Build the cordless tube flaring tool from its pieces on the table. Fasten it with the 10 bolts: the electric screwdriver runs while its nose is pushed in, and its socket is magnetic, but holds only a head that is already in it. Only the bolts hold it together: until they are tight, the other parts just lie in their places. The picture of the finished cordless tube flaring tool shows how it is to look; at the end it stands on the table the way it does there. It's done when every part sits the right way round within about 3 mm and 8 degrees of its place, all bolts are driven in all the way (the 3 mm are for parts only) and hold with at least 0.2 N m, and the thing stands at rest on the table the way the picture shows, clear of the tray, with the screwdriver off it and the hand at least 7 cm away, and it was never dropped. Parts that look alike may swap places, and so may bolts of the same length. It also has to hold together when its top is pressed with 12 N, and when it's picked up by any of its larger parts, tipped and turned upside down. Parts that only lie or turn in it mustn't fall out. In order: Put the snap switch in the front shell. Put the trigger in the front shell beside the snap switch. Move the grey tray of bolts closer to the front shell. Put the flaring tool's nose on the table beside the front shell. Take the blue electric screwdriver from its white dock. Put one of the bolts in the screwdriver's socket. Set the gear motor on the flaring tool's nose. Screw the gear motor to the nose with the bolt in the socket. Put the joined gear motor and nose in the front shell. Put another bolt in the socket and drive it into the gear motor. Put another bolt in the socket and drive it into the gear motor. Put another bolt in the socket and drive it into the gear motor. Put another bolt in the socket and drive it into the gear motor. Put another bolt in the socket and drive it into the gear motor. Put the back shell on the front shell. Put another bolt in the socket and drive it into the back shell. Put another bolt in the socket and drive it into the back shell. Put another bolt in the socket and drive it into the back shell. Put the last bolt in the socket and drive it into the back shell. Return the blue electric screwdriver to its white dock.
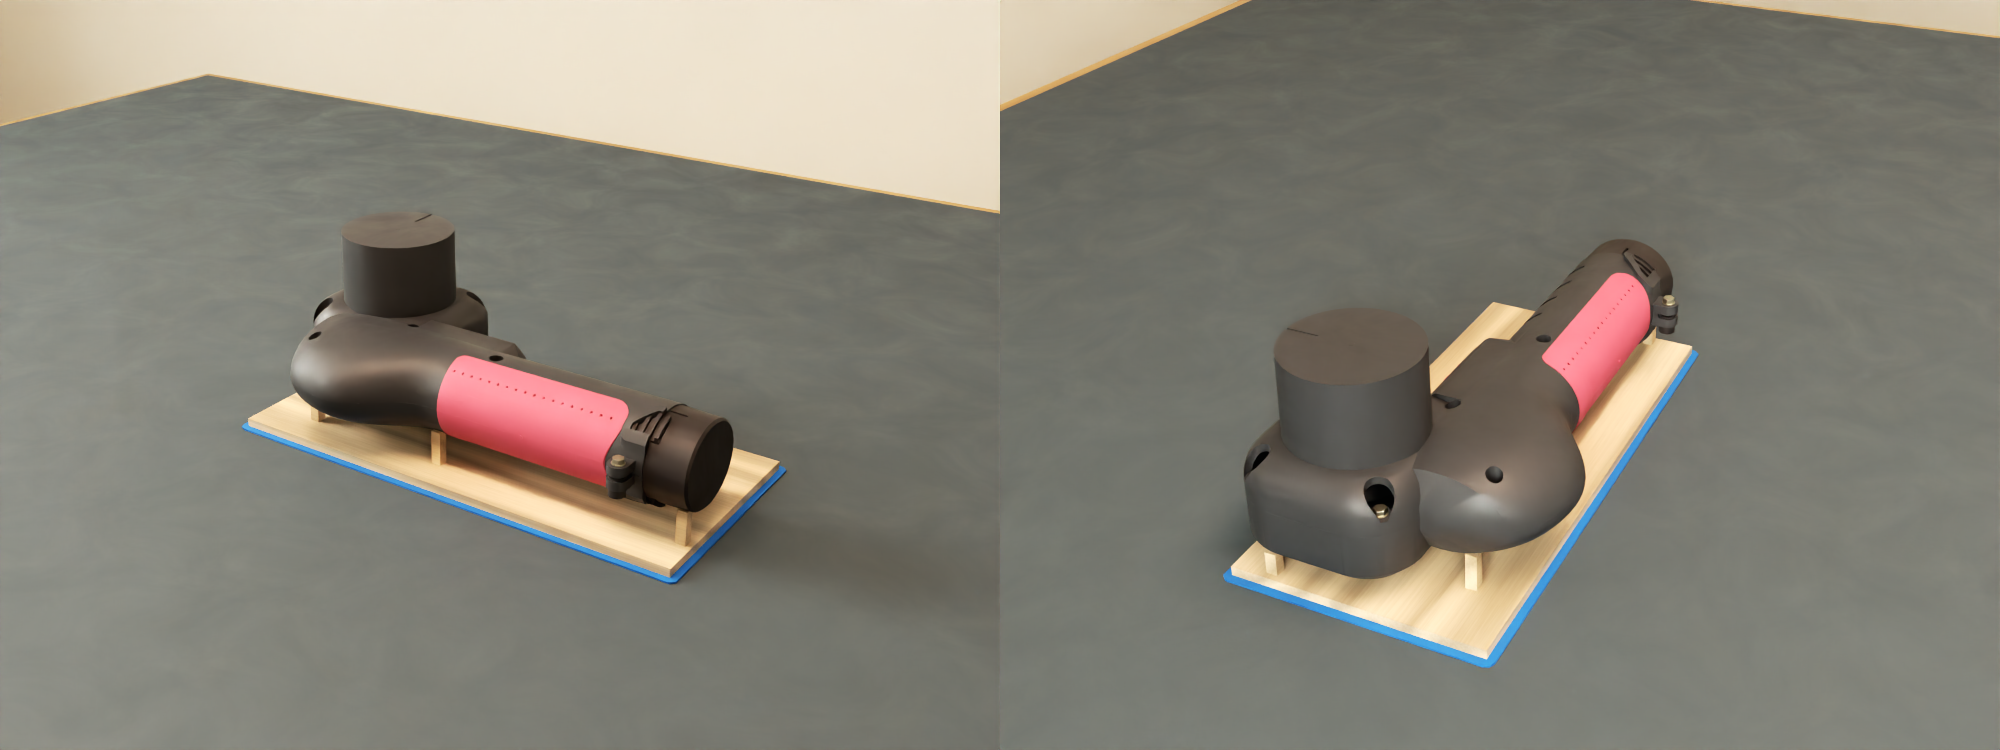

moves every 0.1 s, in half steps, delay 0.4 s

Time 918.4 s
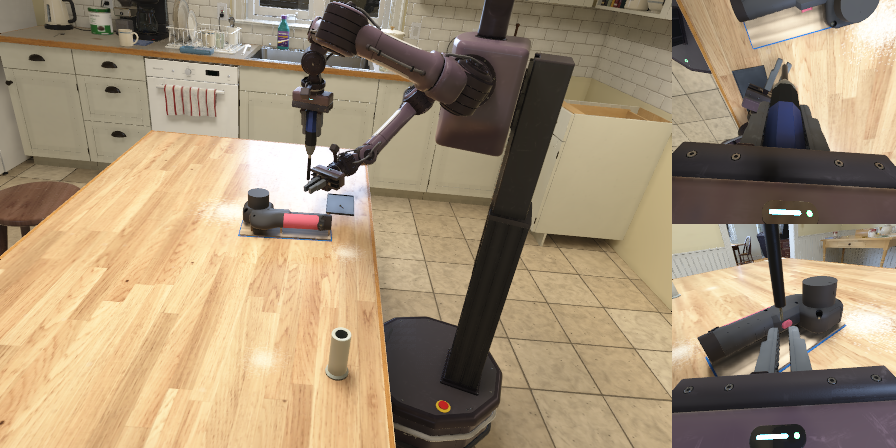C529 R492659588441513421420500560010e586598669 L492614589503599511404499529032e507530511

R533512512503522426500e501452530 L411484479
R534512510505528426500 L409494480
R534510510507532428500 L409508480
R535510512510536429500 L411518479
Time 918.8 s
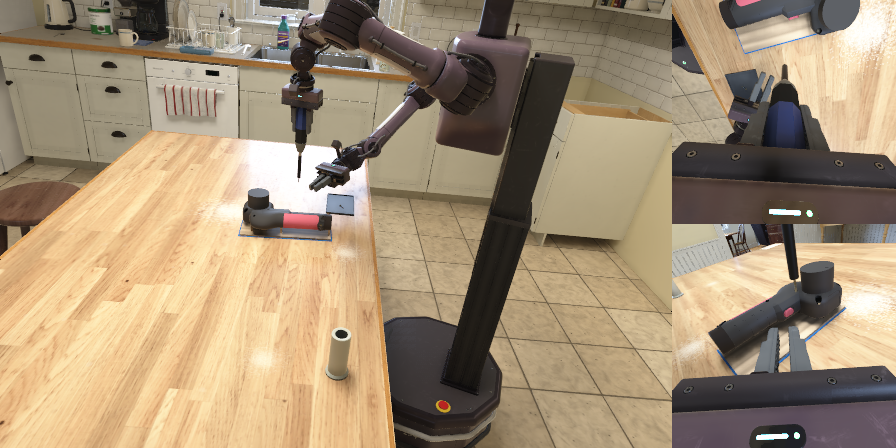C529 R497660593442525423423515562010e589592675 L483611587503599511404500529032e508526512

R535510516512542433500 L413526481
R535508516515546436500 L432534484
R537508516517550438500 L461542485
R537506514520554444500 L487542486
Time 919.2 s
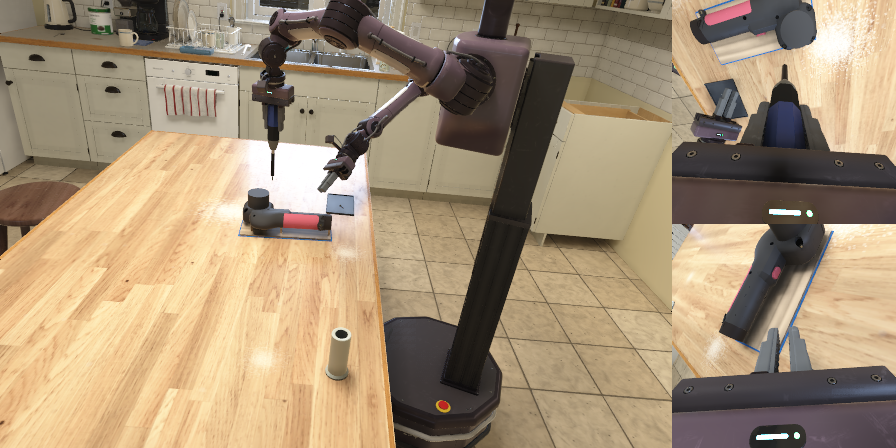C529 R504663595451558435456548576010e590583681 L462611583503599511404500530032e508527518

R537504514523556447500e436490461 L506534487
R537504514526560453500 L510520490
R537504514531562456500
R535516512528554464500
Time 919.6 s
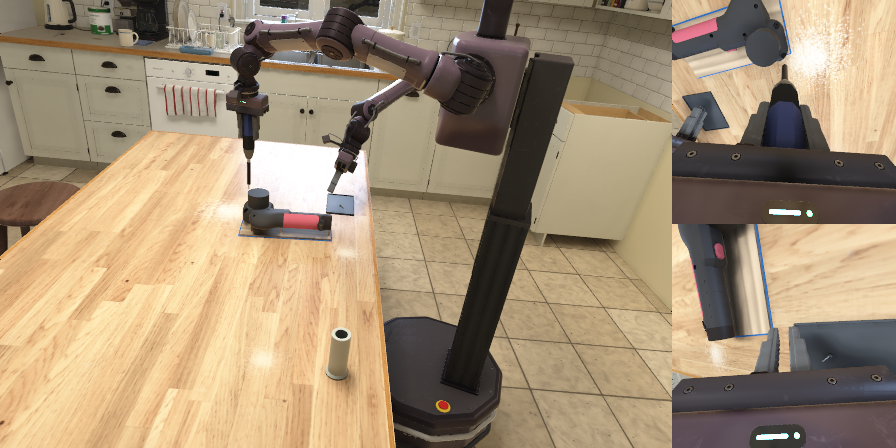C529 R511665600468585458510548587010e584579679 L446619579503599511404500530032e507535529

R526530510524544475500e445496443
R519540507518528485500
R509536503
R506524499502502498500e494506487
